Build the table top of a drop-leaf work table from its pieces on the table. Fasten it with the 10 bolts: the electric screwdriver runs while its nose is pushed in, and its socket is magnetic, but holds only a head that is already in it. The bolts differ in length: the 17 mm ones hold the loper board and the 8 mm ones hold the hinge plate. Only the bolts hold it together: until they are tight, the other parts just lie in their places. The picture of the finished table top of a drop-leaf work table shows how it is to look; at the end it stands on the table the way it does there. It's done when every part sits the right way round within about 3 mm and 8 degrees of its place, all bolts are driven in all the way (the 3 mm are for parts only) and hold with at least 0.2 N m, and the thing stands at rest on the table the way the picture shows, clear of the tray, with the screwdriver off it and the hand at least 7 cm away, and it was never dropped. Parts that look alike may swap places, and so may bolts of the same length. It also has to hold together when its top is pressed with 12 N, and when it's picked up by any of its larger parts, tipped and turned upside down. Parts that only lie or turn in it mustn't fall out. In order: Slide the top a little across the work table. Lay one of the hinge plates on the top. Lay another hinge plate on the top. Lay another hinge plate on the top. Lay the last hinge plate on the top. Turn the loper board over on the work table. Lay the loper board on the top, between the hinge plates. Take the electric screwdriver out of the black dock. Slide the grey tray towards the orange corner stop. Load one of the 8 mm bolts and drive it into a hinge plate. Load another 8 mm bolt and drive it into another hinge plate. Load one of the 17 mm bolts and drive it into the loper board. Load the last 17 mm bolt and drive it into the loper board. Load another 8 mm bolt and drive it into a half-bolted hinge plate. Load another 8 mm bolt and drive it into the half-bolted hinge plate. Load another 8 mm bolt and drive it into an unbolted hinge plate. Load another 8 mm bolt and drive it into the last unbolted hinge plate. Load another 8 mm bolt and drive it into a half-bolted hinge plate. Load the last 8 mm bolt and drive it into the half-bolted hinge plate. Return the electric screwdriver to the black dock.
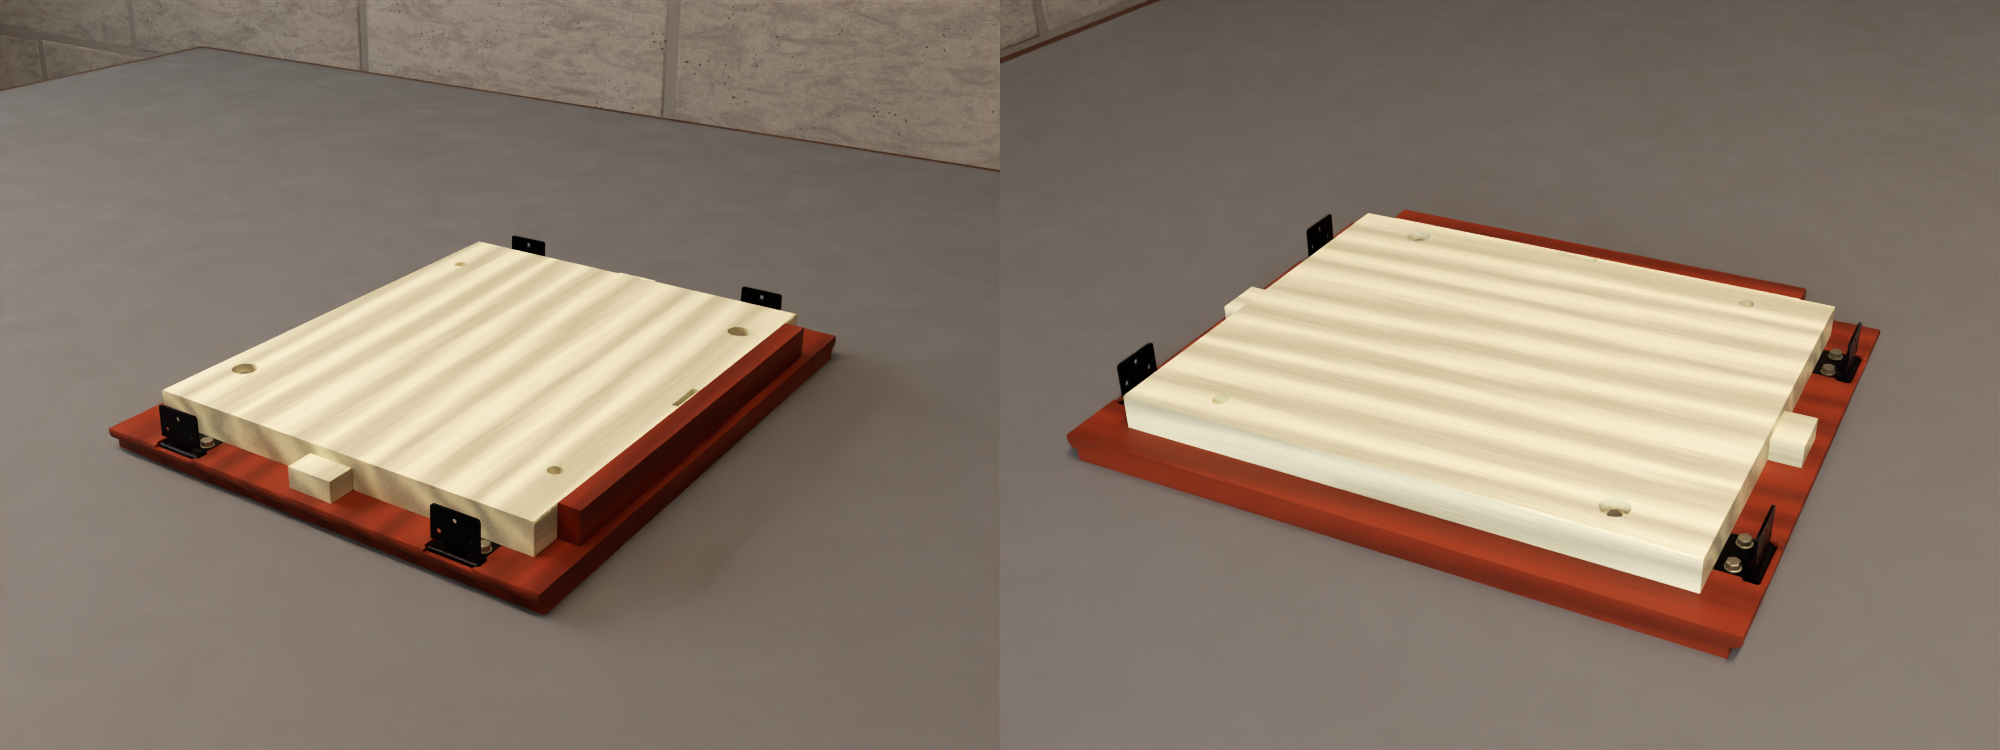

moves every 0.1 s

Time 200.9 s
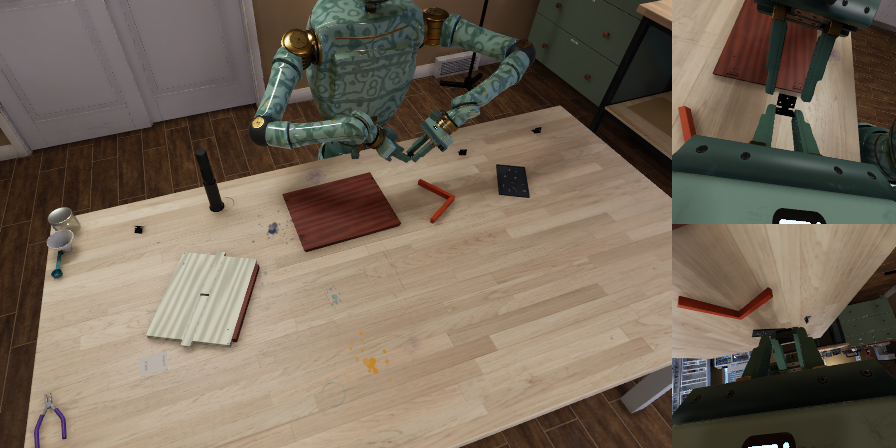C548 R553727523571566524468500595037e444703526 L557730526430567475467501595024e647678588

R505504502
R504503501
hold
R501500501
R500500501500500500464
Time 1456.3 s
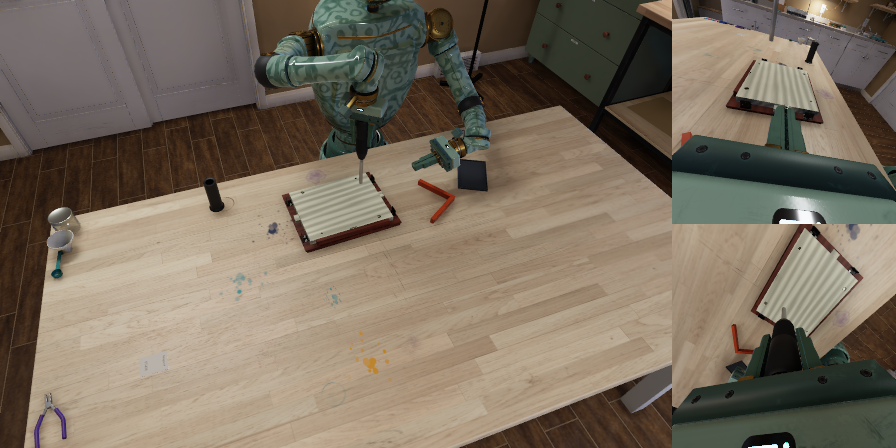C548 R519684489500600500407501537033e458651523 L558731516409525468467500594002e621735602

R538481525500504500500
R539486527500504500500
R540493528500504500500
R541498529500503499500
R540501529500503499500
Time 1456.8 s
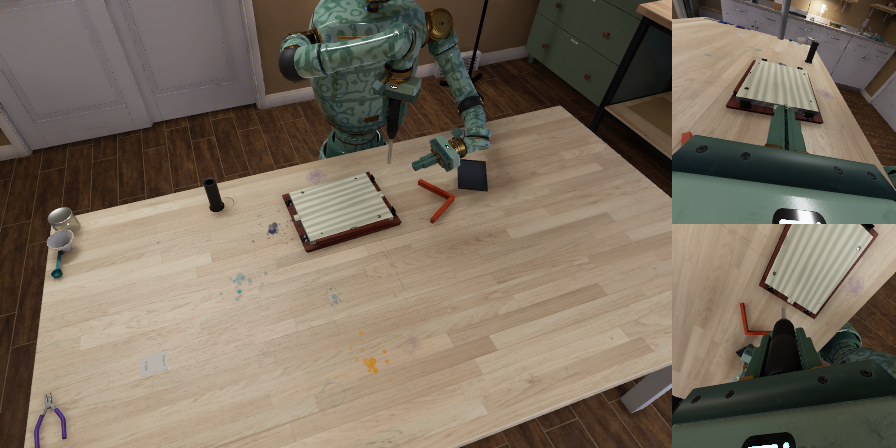C548 R540679503500600500410500544033e474648524 L558731516409525468467500594002e621735602

R540502528500503500500e535507502
R537503525500503500500
R532505521
R521506514500501499500
R510505508500501499500
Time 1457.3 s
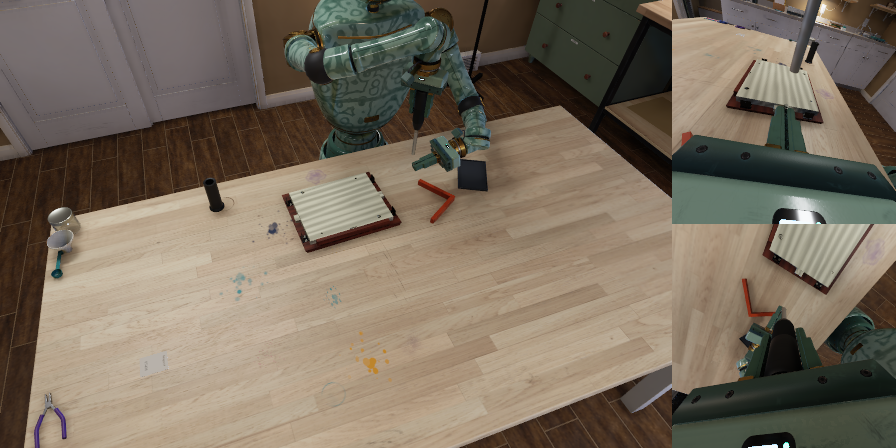C548 R558682514500600500412500548033e490651525 L558731516409525468467500594002e621735602

R503503503 L500499500
hold
R500499501
hold
hold
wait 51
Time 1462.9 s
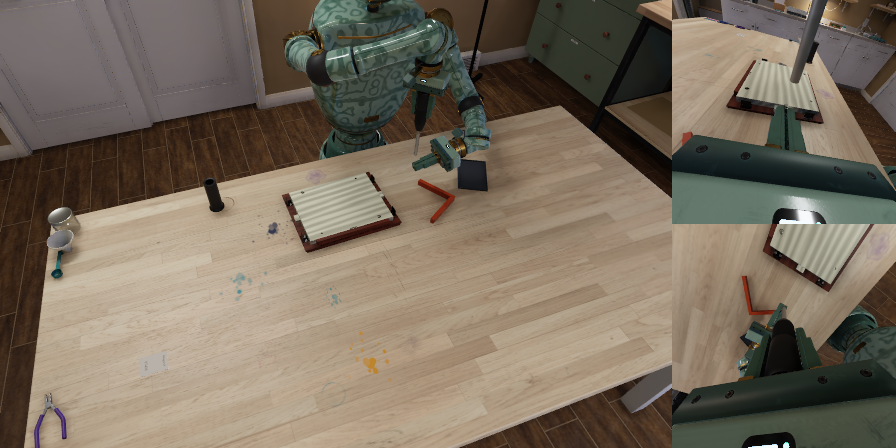C548 R559683515501600500412501548033e491652525 L558731516409525468467500594002e622735602

R499502501
R500506501
R500511500
R500514501
R500512501
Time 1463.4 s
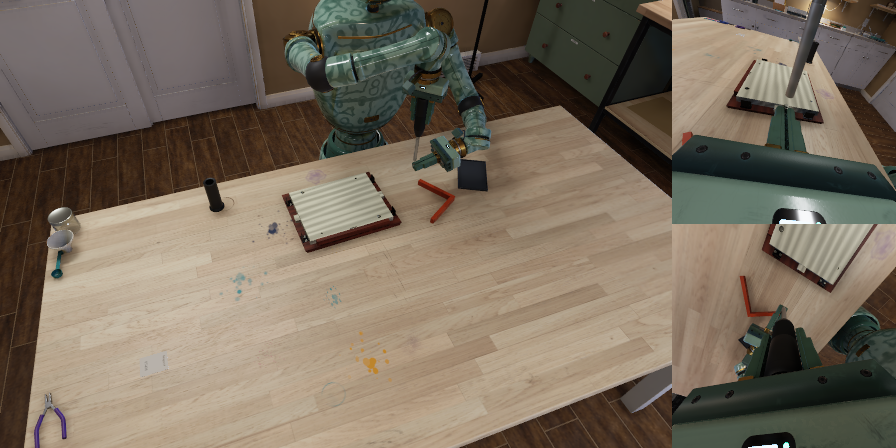C548 R559689515501600500412501548033e490655524 L558731516409525468467500594002e622735602

R500508501
R500505501
R500503501
R500501501
R500500501
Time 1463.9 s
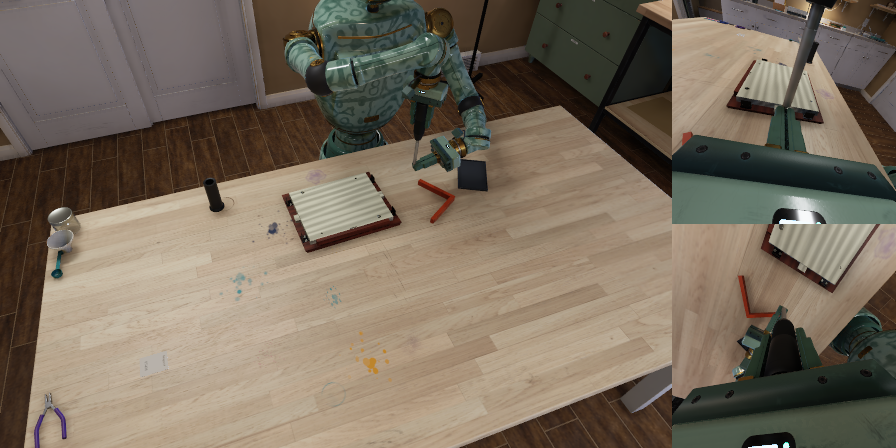C548 R559692515501600500412501548033e490658523 L558731516409525468467500594002e622735602

R500500500
hold
R500499501
R500499502500499500500
R499499502500495500500
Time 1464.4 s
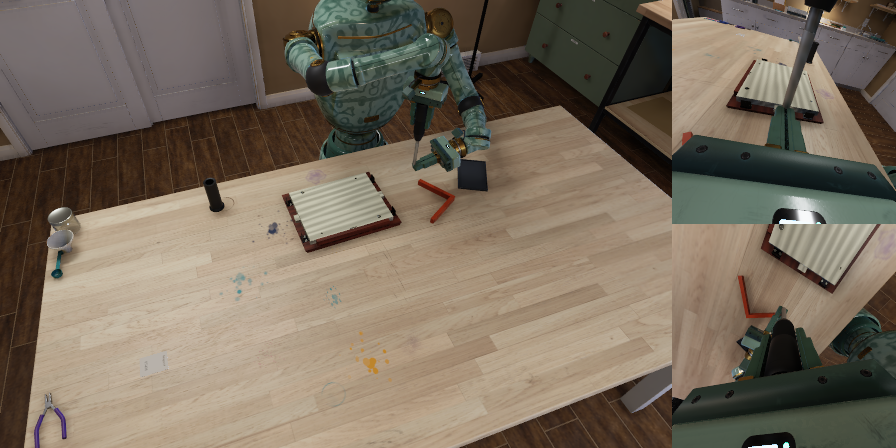C548 R559692515500600500412500547033e490658523 L558731516409525468467500594002e622735602

R499499501500493500500
R499499501500503500500
R500499501500514500500
R500499501500508500500 L500499501
R500498500500497500500
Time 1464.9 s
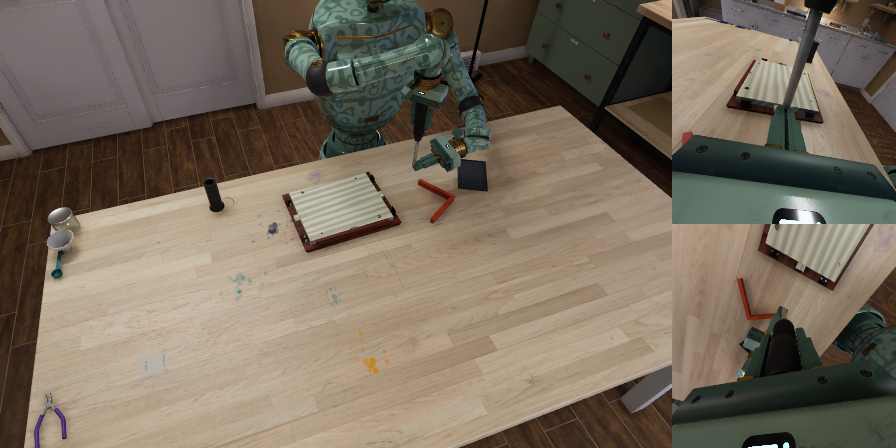C548 R559692515501600500414501552033e490658523 L558731516409525468467500594002e622735602

R500498500500494500500
R500497501
hold
hold
hold
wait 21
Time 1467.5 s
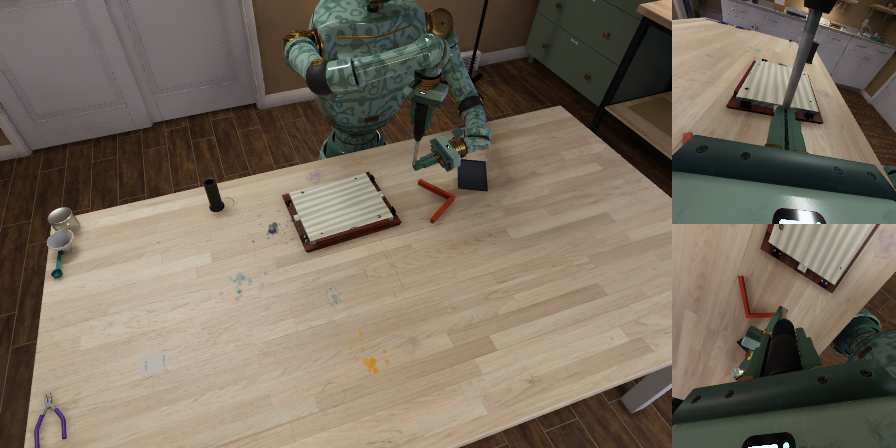C548 R559692515500600500412500548033e490658523 L558731516409525468467500594002e622735602

L499500501500500500515
L499500501500500500509
hold
L500499500
hold
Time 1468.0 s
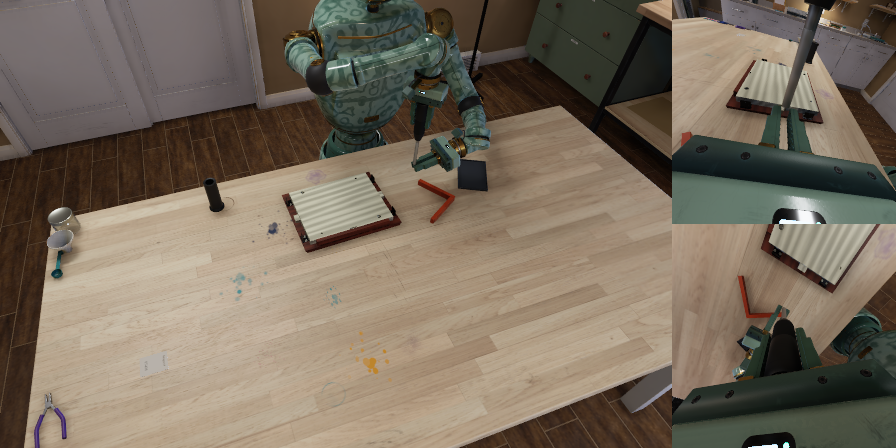C548 R559692515501600500412501548033e490658523 L558731516409525468467500594011e621735602

hold
hold
hold
hold
hold
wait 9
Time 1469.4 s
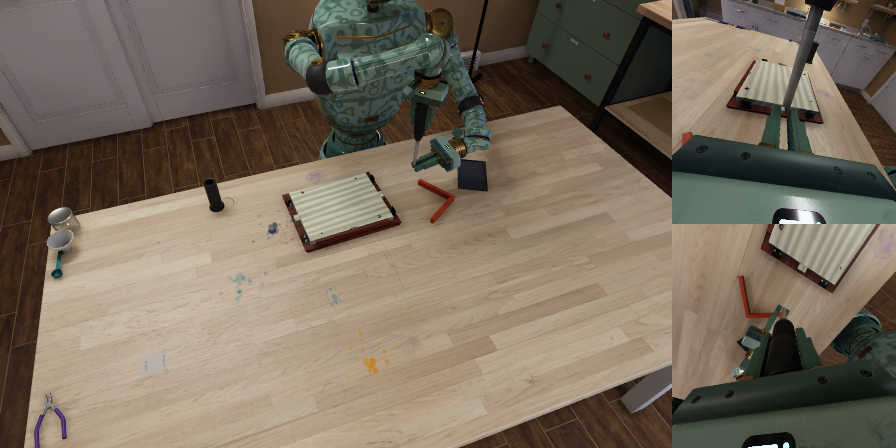C548 R559692515501600500412501548033e490658523 L558731516409525468467500594011e621735602

hold
hold
hold
hold
hold
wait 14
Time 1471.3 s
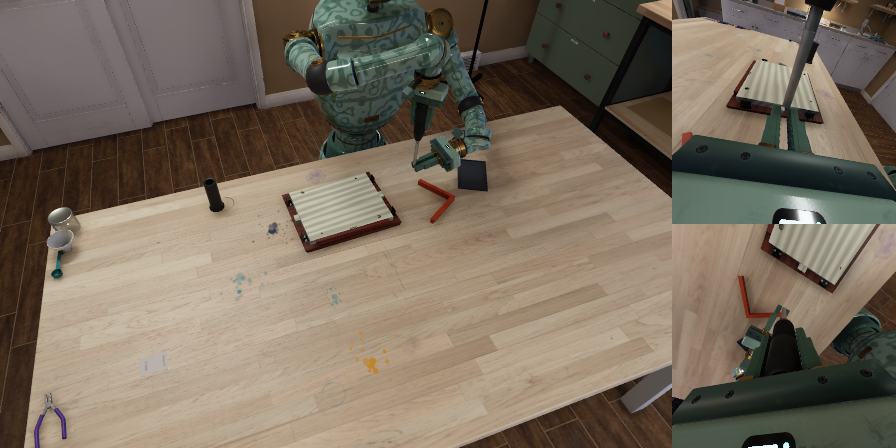C548 R559692515501600500412501548033e490658523 L558731516409525468467500594011e621735602

hold
hold
hold
hold
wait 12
L501499501
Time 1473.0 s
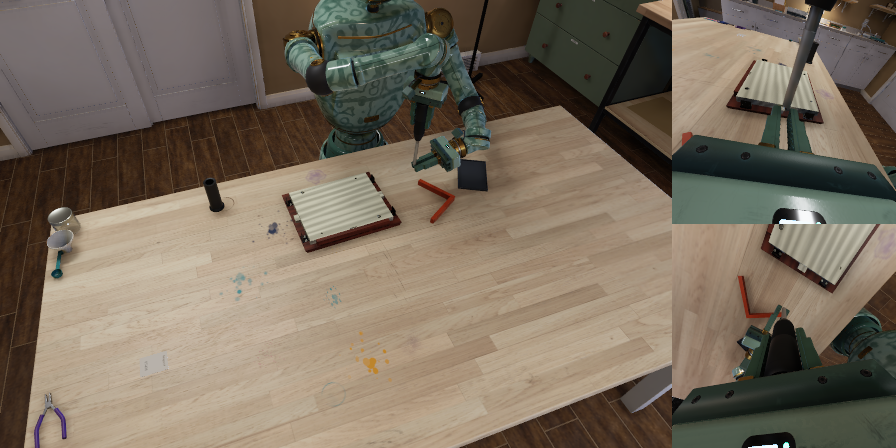C548 R559692515501600500412501548033e490658523 L558731516409525468467500594011e621735602

R499495501 L504498502
R499491501 L508497504
R500487501 L512495505
R498485500500499500500 L514494505
R491485499500496500500 L514493505
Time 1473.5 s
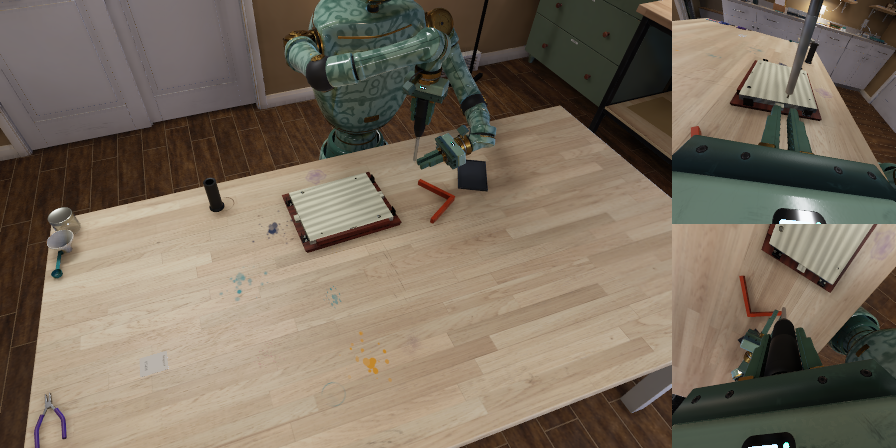C548 R559688515500600500412500547033e490654524 L563730518409525468467500594011e625734604

R480488498500491500500 L515489506
R467492497500485500500 L523481509
R458497495500483500500 L531475511
R453501495500485500500 L535472513
R452505495500490500500 L535471513e522484509
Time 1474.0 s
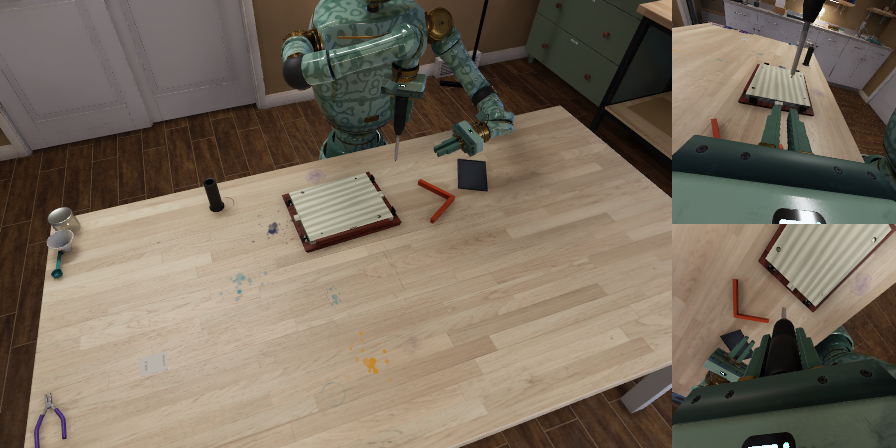C548 R542685513501600500403501525033e473653522 L577719522409525468467500594011e635728608

R451507494 L536471513
R451509494 L535471512
R452510495 L535472512
R452510496e457512508 L531475511
R452510495501500501500 L521482509e509489504
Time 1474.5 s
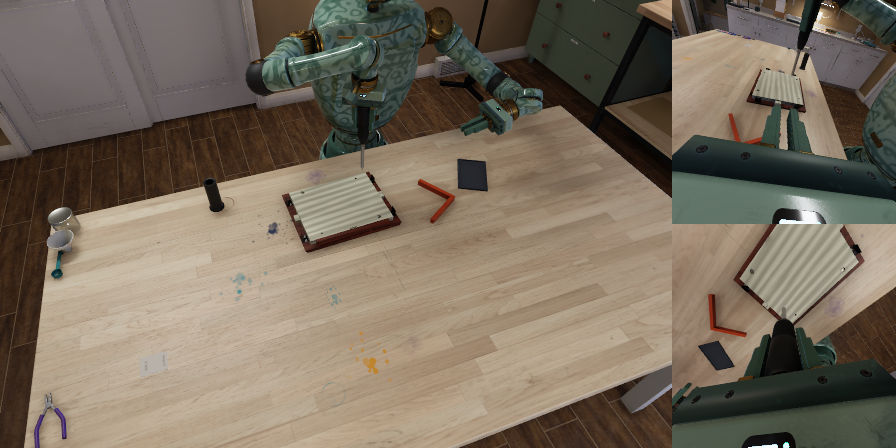C548 R516691510501600500402501521033e448658524 L595705528409525468467500594011e646718613

R452510494 L513489506
R452511495 L505496502
R452510495
R452510495 L499499501
R453510495
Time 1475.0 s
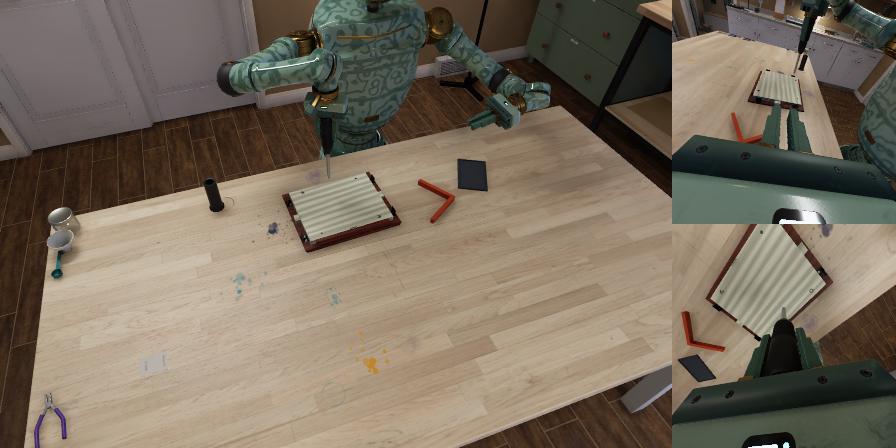C548 R491697506501600500402501521033e426663533 L599702530409525468467500594011e647716613

R452510495
R452511494
R453511494
R459512495
R470514497
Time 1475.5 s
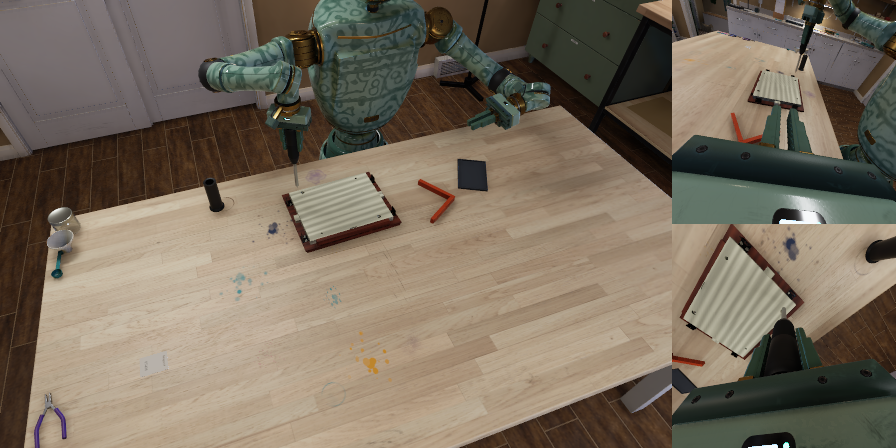C548 R466703503501600501402501521033e411668546 L599702530409525468467500594011e647716613

R480516498
R491513499
R498508500
R500502501
hold
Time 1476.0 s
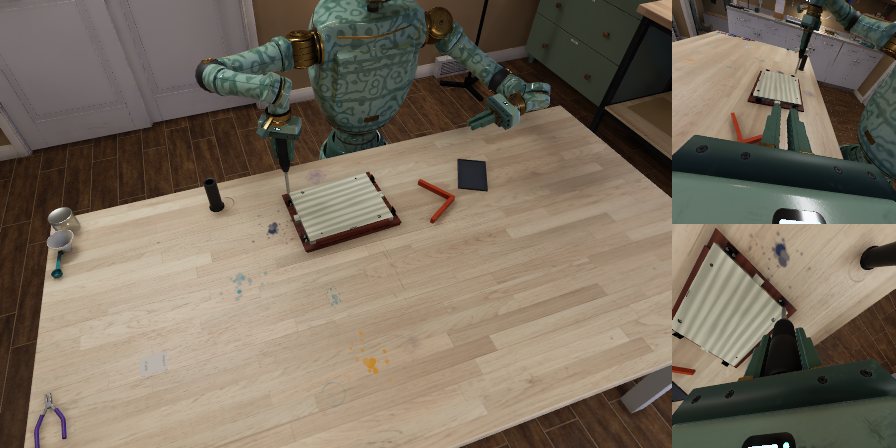C548 R461710502500600501402500521033e408670550 L599702530409525468467500594011e647716613

hold
hold
hold
hold
hold
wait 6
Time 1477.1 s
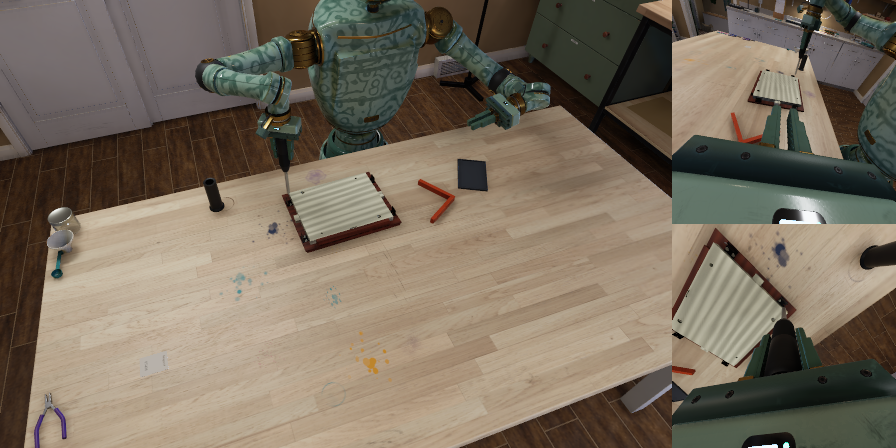C548 R461710503500600501402500521033e408670550 L599702530409525468467500594011e647716613

hold
hold
hold
hold
hold
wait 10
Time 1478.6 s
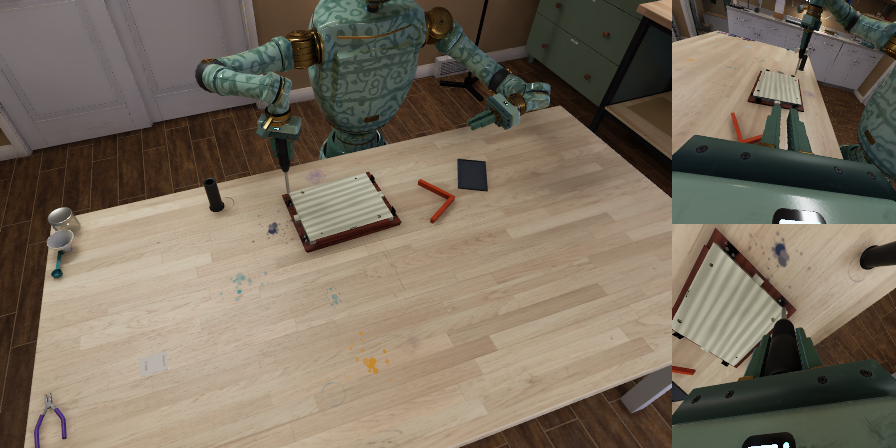C548 R461710503500600501402500521033e408670550 L599702530409525468467500594011e647716613

hold
hold
hold
hold
hold
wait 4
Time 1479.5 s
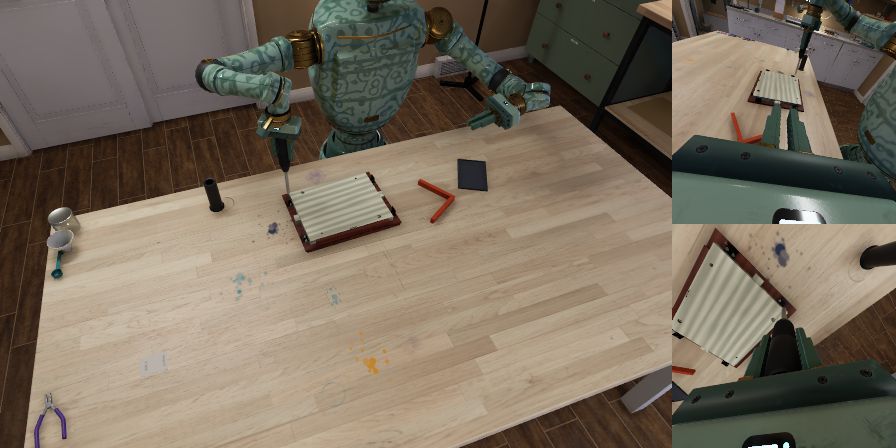C548 R461710503500600501402500521033e408670550 L599702530409525468467500594011e647716613

hold
hold
hold
hold
hold
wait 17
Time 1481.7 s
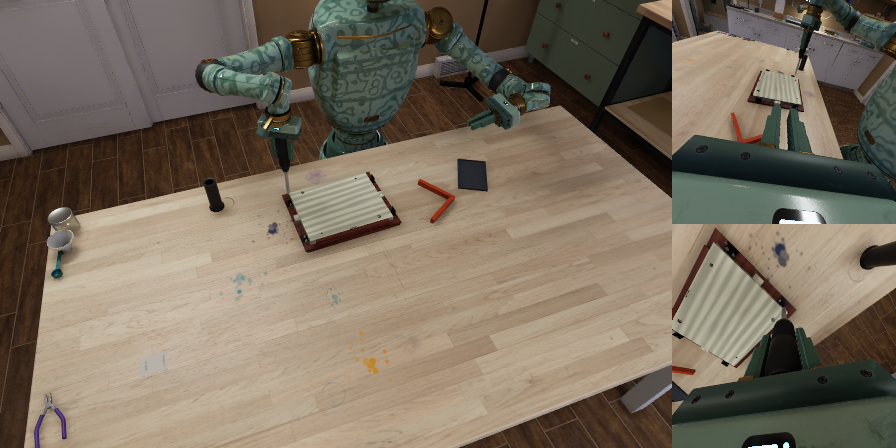C548 R461710503500600501402500521033e408670550 L599702530409525468467500594011e647716613

hold
hold
hold
hold
hold
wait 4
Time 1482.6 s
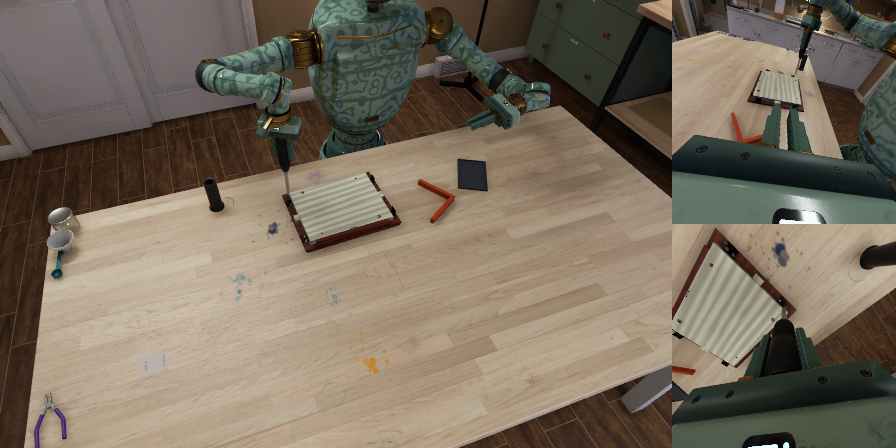C548 R461710503500600501402500521033e408670550 L599702530409525468467500594011e647716613

hold
hold
hold
hold
hold
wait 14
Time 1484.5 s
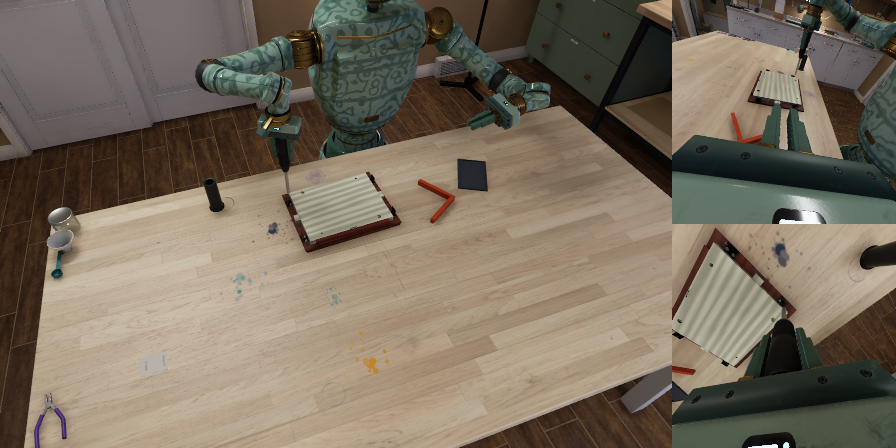C548 R461710503500600501402500521033e408670550 L599702530409525468467500594011e647716613

hold
hold
hold
hold
hold
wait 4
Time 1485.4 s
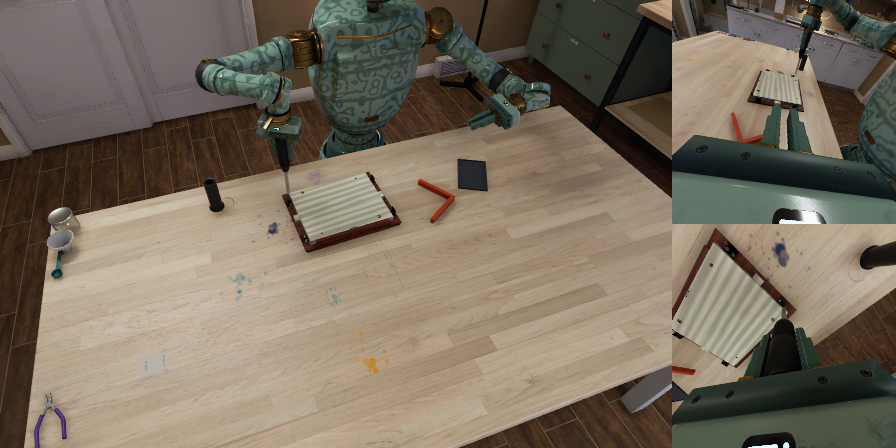C548 R461710503500600501402500521033e408670550 L599702530409525468467500594011e647716613

hold
hold
hold
hold
hold
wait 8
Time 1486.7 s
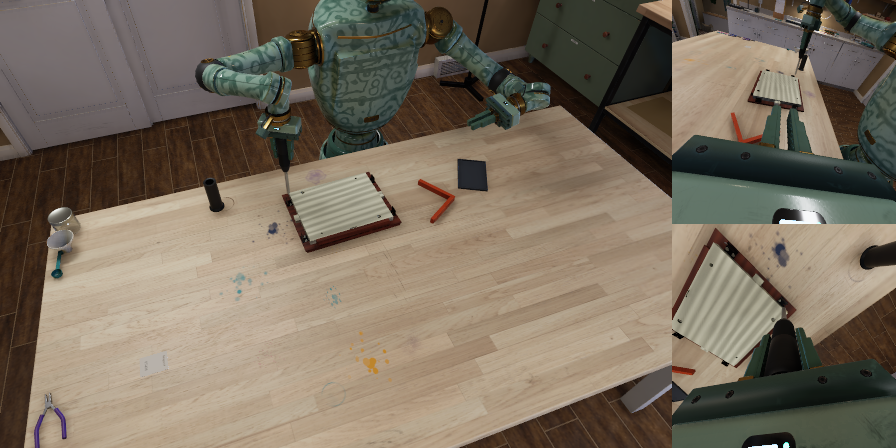C548 R461710503500600501402500521033e408670550 L599702530409525468467500594011e647716613

hold
hold
R500499501
R500502500
R500505500
R499508500
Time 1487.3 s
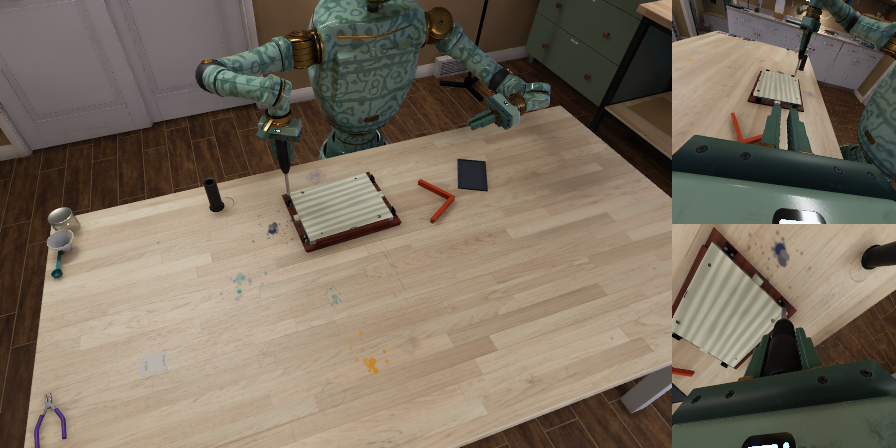C548 R461712502500600501402500522033e408671550 L599702530409525468467500594011e647716613

R499510500
R500509501
R501507501
R500504501
hold
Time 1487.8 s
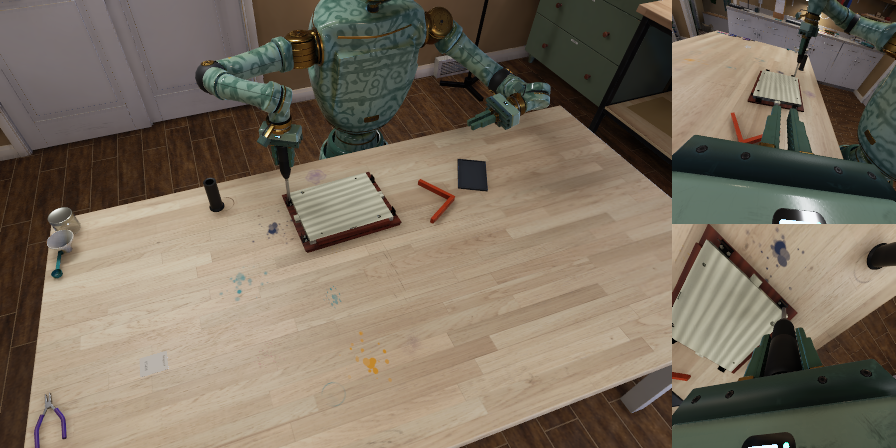C548 R461716502500600501402500521033e407672550 L599702530409525468467500594011e647716613

R500500500
R500500500
R500500500
hold
hold
R500498502
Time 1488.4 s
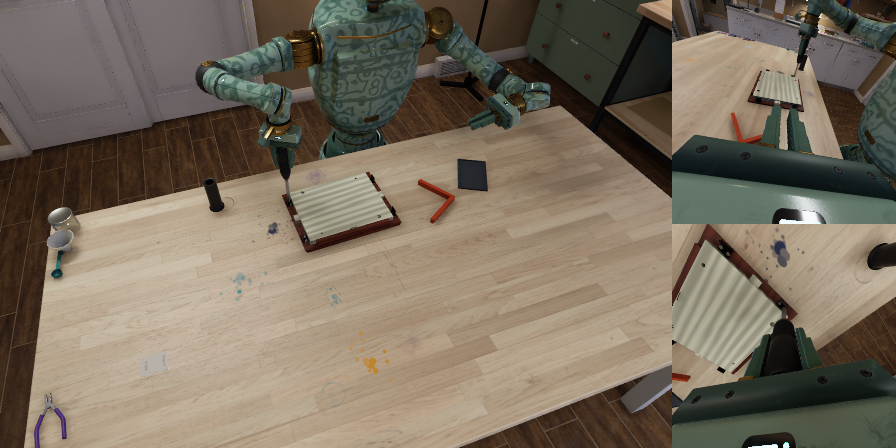C548 R461717502500600501402500521033e407672550 L599702530409525468467500594011e647716613

hold
R499499501
R500500500
hold
R500500500
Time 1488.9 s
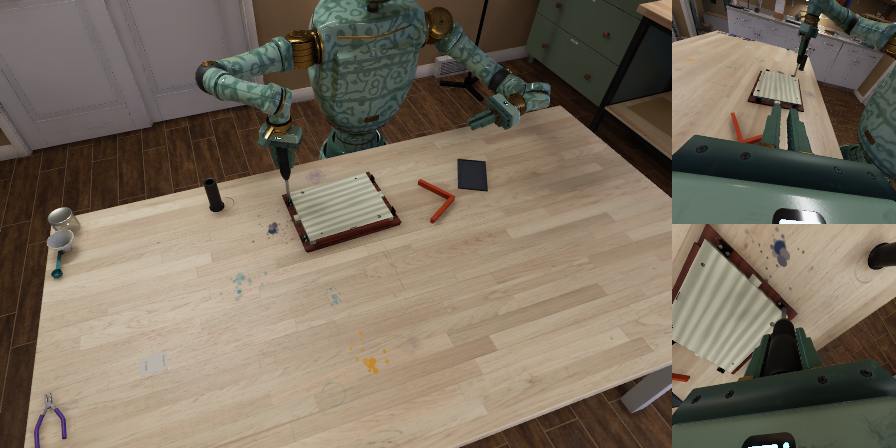C548 R461717502500600501402500521033e407672550 L599702530409525468467500594011e647716613

R500500501
hold
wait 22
R500500500
R500501500
R500503500
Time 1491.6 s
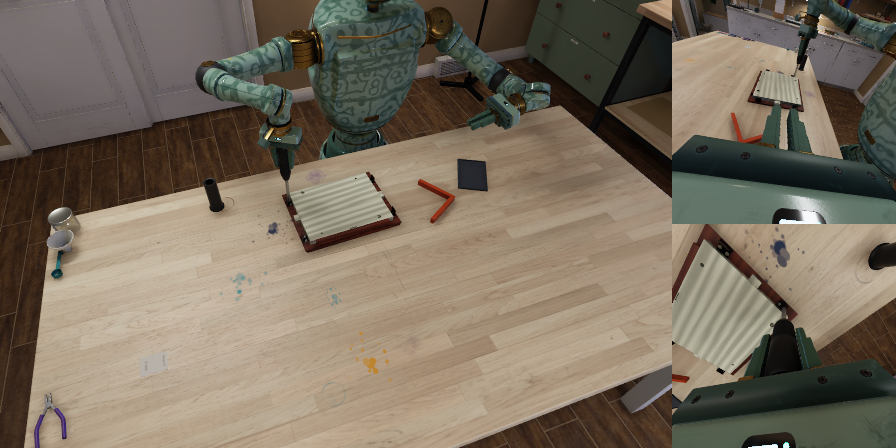C548 R461718502500600500402500521033e407673550 L599702530409525468467500594011e647716613

R500504500
hold
R500503501
hold
hold
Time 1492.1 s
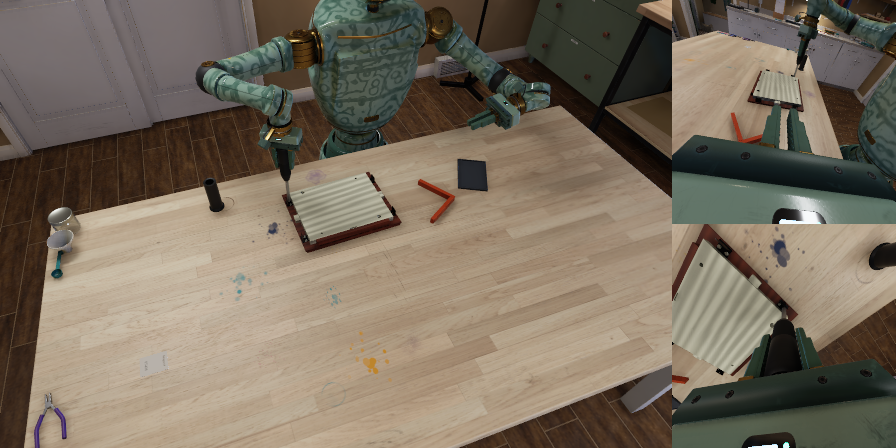C548 R461718502500600500402500521033e407673550 L599702530409525468467500594011e647716613

R499503501
hold
hold
hold
hold
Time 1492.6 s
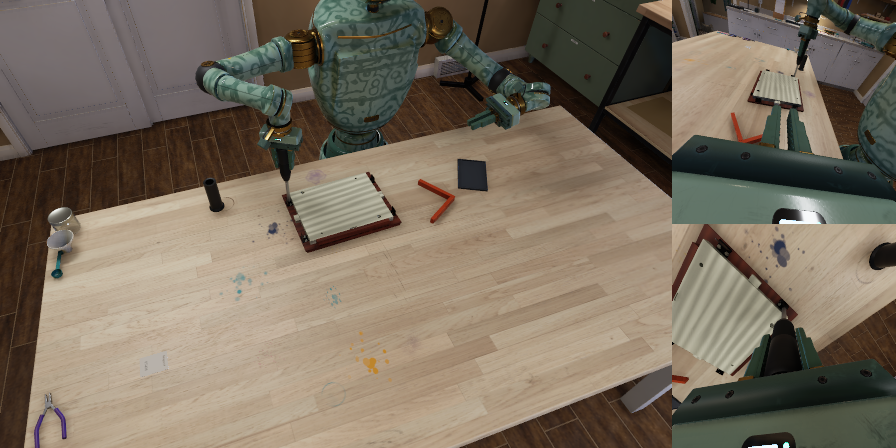C548 R461718502500600500402500521033e407673551 L599702530409525468467500594011e647716613

hold
hold
hold
hold
R500503500e500510499
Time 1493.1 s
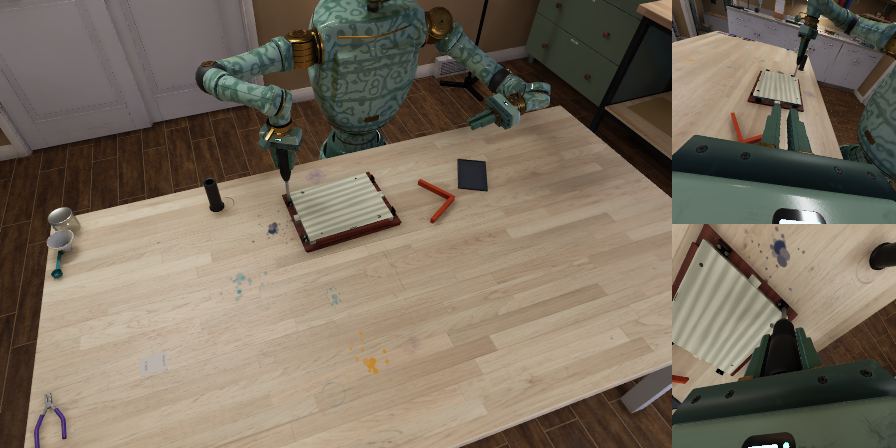C548 R461718502500600500402500521033e407673551 L599702530409525468467500594011e647716613

hold
hold
hold
R500503501
hold
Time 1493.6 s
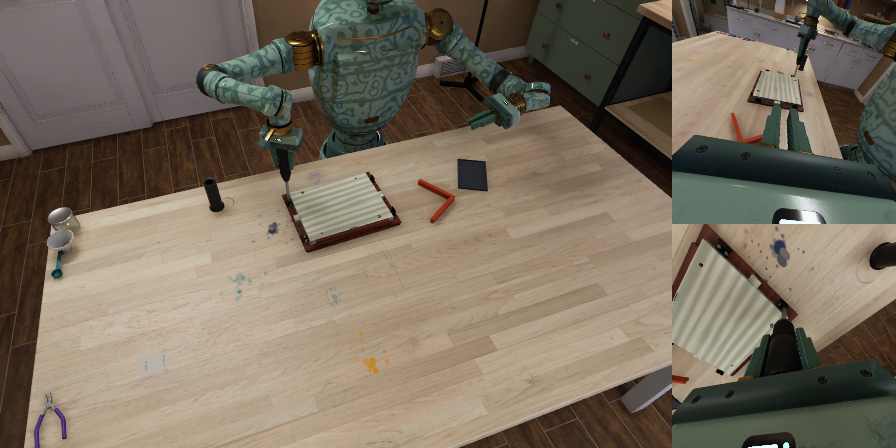C548 R461719502500600500402500522033e407675550 L599702530409525468467500594011e647717613

hold
hold
R500503501
hold
R500504501
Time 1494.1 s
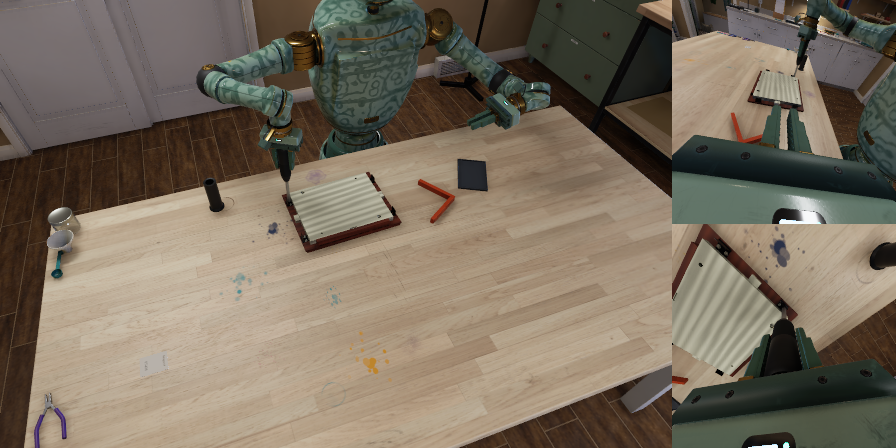C548 R461719502500600500402500522033e407675550 L599702530409525468467500594011e647717613

hold
hold
hold
hold
hold
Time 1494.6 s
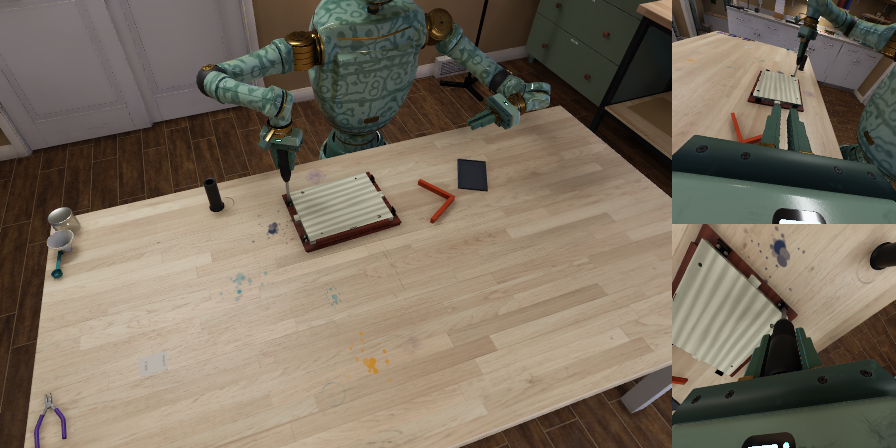C548 R461719502500600500402500521033e407675550 L599702530409525468467500594011e647717613

R500504500
hold
hold
R500503501
hold
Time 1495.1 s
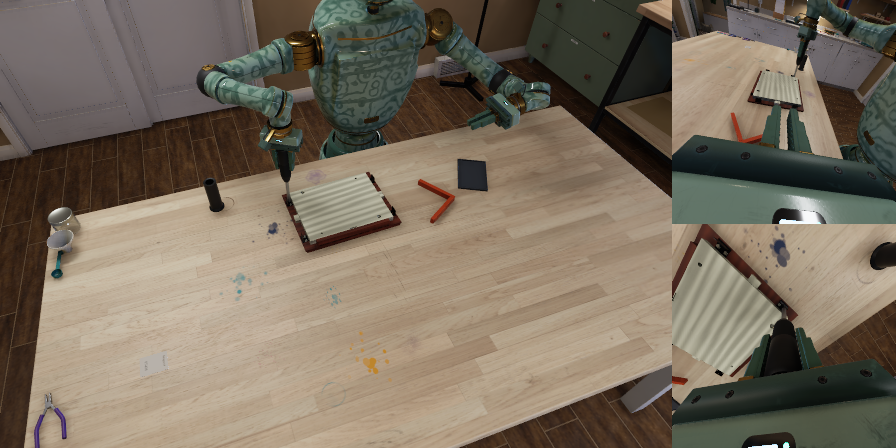C548 R461719502500600500402500521033e407675550 L599702530409525468467500594011e647717613

hold
hold
hold
hold
hold
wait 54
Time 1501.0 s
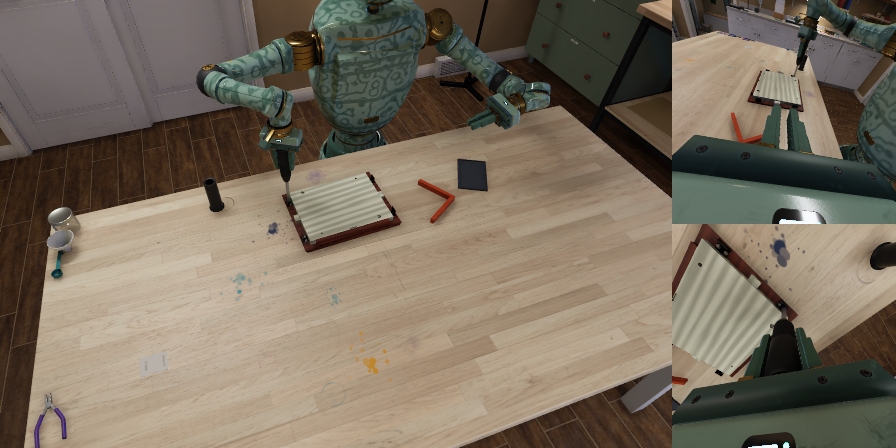C548 R461719502500600500402500521033e407675550 L599702530409525468467500594011e647717613

R500501500
R500497500
R500491501
R499483501
R500471501
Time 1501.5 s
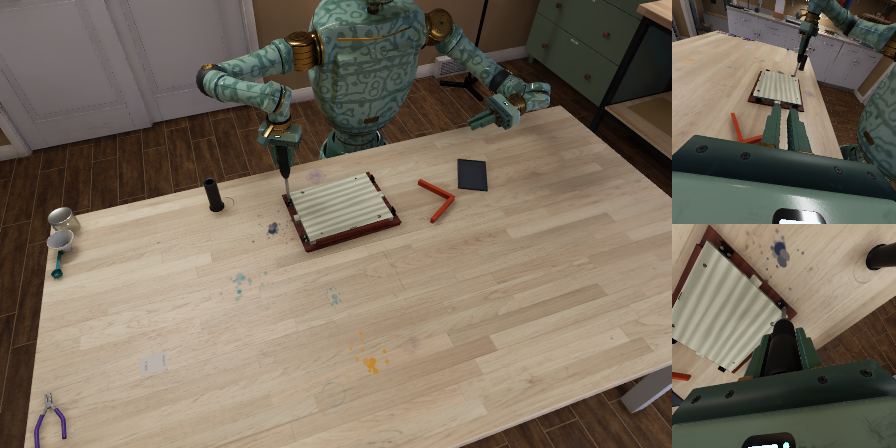C548 R461714502500600501402500522033e407674550 L599702530409525468467500594011e647717613

R498467500
R492468497500499501500
R483471493
R472476488500499502500
R463481485501498502500
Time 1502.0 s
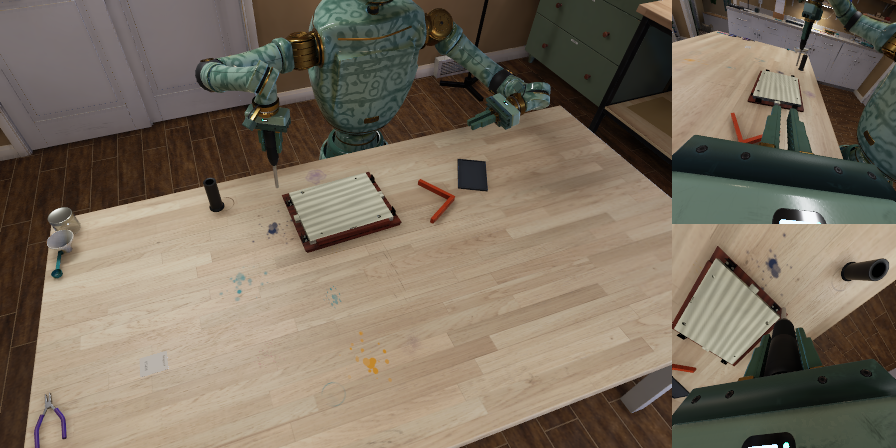C548 R452699498499600501402499520033e408670550 L599702530409525468467500594011e647717613

R459483483501498502500
R459484482501499502500e499487504
R458484482
R458484482e501482503
R458485481500500500500e503481501 Le502503499
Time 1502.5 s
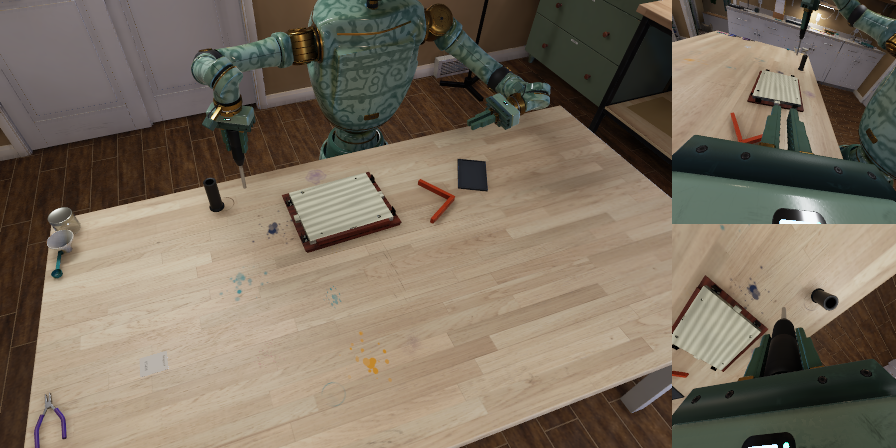C548 R430691488498600503402497518033e407663551 L599702530409525468467500594011e646715614

R458483481499501499500
R458484482498502499500e507486497
R464484484498501499500
R473488490498501499500
R484492493
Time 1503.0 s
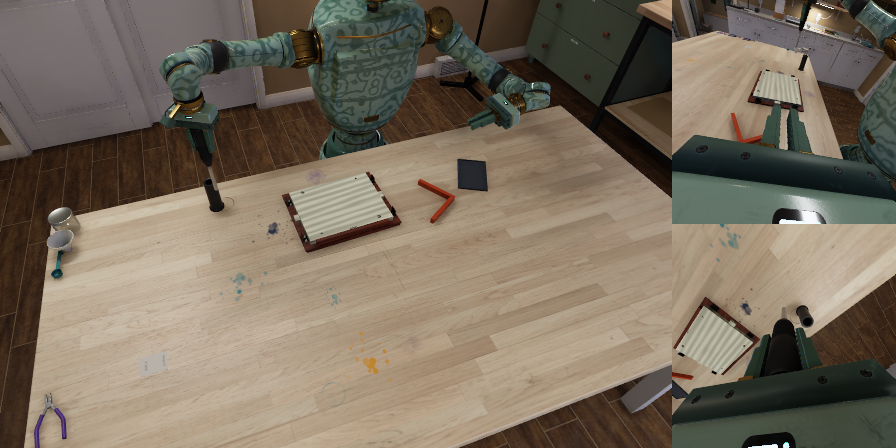C548 R412684480501600501402501521033e411655549 L599702530409525468467500594011e647716613

R493496497
hold
R499499501
hold
hold
hold
